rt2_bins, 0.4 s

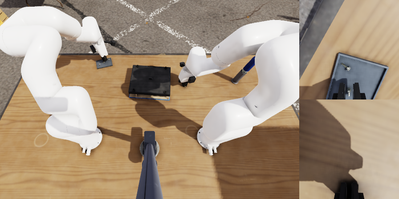R 413 -236 25, 0 0 -100, 28 -96 0, 6. L 618 326 48, 0 0 -100, -84 -54 0, 10. Head 0 63. Camera -97 0 788, 45 0 -89, 0 -100 0

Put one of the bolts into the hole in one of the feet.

0 133 128 153 130 122 133 255 128 128 128 128 128 128 225 128 128
